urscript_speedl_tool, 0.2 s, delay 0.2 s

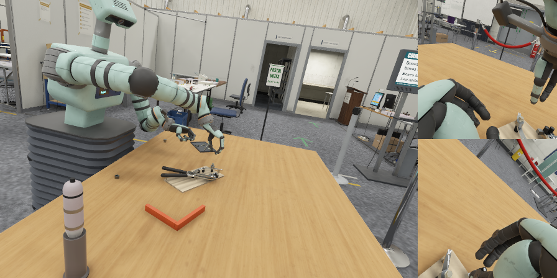R 71 340 927, 0 100 -1, 85 -1 -53, 13, tips 13 26 104, 20 52 105, 5 53 105. L -42 342 1001, 47 50 -72, -84 0 -54, 5, tips 15 -27 90, 15 -52 91, 5 -37 62. Base. Camera 449, 4 30 95, 99 -14 0

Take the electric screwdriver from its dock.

speedl(in_tool([-0.019, 0.008, -0.044, -0.02, -0.01, -0.59]), a=5) # right
rq_move(213) # right
set_thumb([0.000, 0.000, 0.000]) # right
set_index([0.000, 0.000, 0.000]) # right
set_middle([0.000, 0.000, 0.000]) # right
speedl(in_tool([0.000, 0.000, 0.000, 0.00, 0.00, 0.00]), a=5) # left
rq_move(240) # left
set_thumb([0.000, 0.000, 0.000]) # left
set_index([0.000, 0.000, 0.000]) # left
set_middle([0.000, 0.000, 0.000]) # left
set_base([0.000, 0.000, 0.00])
